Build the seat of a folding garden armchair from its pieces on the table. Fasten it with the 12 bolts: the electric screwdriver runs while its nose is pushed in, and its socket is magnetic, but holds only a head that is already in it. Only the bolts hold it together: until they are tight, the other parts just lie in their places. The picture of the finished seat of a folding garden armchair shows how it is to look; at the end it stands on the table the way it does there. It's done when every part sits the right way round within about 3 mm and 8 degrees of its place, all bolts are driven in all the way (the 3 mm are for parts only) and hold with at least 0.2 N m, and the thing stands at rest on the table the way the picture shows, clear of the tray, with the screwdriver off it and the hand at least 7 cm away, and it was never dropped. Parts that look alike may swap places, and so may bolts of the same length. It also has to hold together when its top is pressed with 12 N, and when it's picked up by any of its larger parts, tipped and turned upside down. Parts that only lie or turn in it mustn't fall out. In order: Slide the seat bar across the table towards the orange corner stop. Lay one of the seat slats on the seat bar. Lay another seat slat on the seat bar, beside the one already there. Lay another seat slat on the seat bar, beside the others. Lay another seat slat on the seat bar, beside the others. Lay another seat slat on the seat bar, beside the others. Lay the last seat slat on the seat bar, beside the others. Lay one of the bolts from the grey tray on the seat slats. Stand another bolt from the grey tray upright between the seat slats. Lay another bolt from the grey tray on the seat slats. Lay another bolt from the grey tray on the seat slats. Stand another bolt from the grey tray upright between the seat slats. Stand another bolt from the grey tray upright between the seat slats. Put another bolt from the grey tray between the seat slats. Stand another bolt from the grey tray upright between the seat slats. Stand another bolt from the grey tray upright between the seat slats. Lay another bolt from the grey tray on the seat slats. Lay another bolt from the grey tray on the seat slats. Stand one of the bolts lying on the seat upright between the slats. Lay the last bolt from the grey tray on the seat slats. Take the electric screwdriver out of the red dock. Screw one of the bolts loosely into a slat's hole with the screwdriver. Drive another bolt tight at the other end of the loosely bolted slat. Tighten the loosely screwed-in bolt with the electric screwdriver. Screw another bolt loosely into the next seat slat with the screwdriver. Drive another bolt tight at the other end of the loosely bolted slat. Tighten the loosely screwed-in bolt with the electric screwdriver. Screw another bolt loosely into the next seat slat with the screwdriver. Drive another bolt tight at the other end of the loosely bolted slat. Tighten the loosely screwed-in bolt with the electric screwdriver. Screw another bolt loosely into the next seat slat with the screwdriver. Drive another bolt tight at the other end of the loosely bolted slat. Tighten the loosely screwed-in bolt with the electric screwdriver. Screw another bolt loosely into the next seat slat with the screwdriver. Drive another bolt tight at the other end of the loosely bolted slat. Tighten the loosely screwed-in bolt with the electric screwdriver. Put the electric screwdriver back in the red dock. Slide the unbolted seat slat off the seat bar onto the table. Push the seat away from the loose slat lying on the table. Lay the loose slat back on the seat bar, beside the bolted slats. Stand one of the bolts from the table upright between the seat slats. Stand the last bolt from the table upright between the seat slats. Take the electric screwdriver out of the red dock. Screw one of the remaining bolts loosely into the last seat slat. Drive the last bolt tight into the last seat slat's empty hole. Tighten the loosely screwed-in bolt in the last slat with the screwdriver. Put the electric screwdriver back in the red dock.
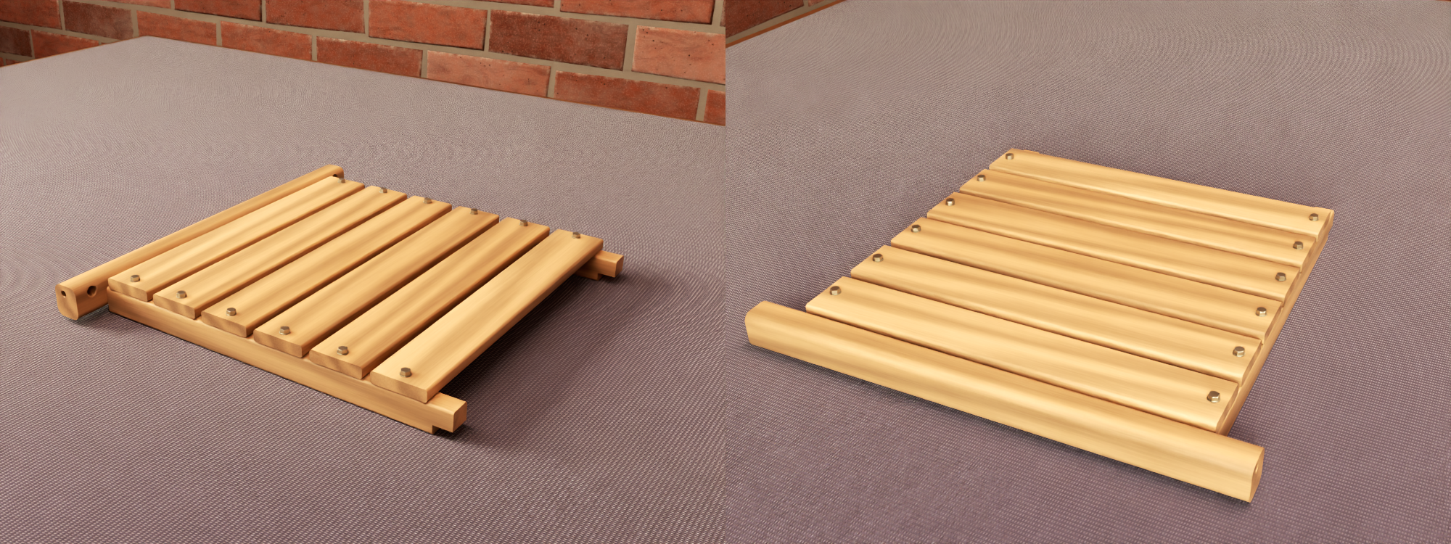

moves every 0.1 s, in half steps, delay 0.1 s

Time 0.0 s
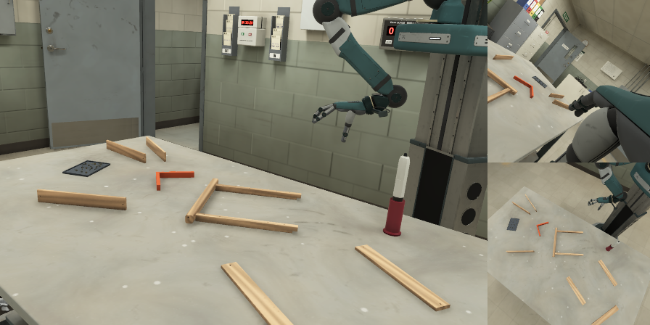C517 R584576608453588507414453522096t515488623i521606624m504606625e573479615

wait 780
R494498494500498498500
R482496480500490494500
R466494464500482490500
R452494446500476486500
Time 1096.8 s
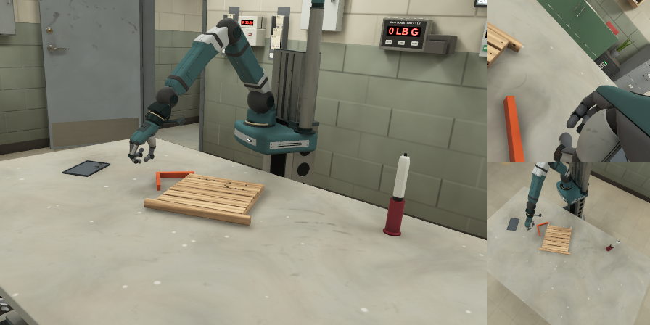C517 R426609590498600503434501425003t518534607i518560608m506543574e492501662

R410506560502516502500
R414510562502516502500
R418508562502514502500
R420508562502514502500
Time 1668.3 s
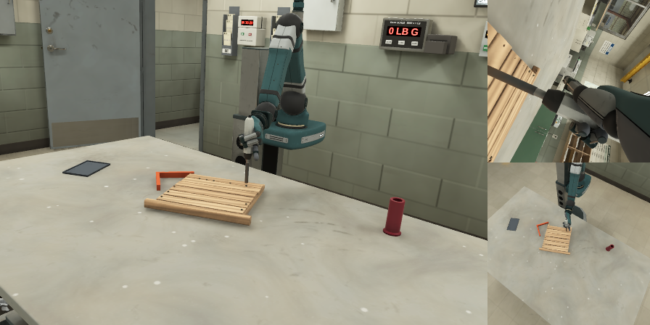C517 R503584566419534452548489413000t565596579i521532568m504533559e548493663

R502504500
R500504500
hold
hold
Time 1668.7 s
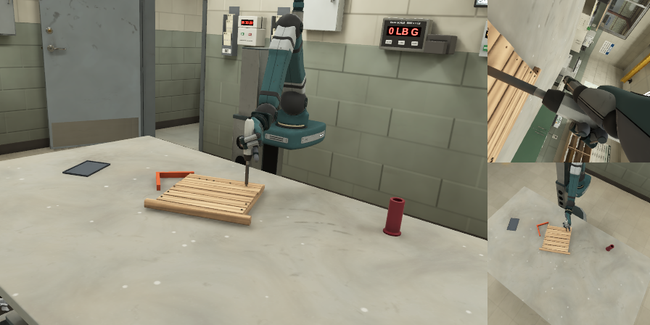C517 R503585566420534452548489413000t565596579i521532568m504533559e548494663

R502500500
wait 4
R500500502
R500502502
hold
hold
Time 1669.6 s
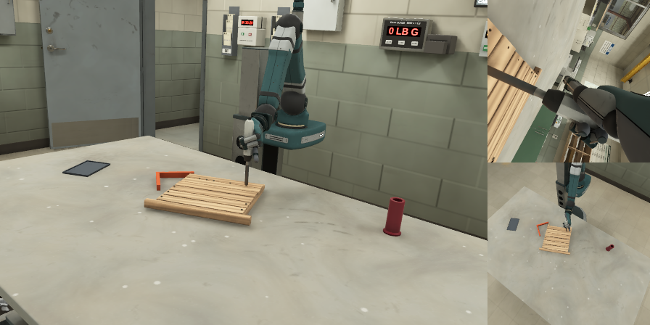C517 R503586566419534452548489413000t565596579i521532568m504533559e547494662

R502500500
hold
hold
hold
R500500500
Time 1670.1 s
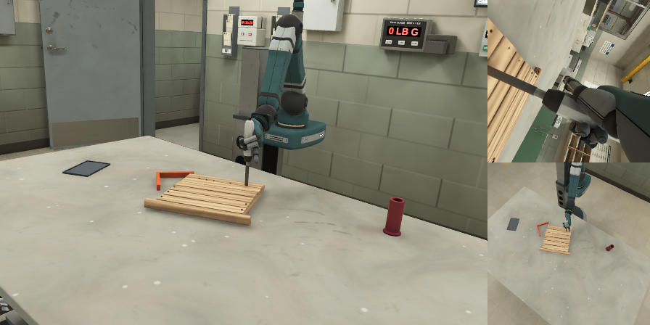C517 R503586566419534452548489413000t565596579i521532568m504533559e547494662

R500502500
R500508498
R498512498
R500506500
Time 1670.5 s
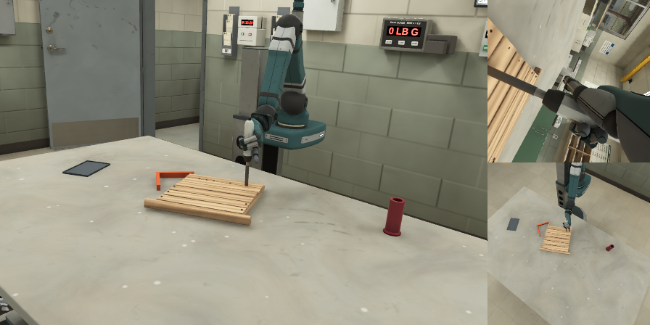C517 R503586566420535452548489413000t565596579i521532568m504534559e547494662

R502498502
hold
R500498500
hold
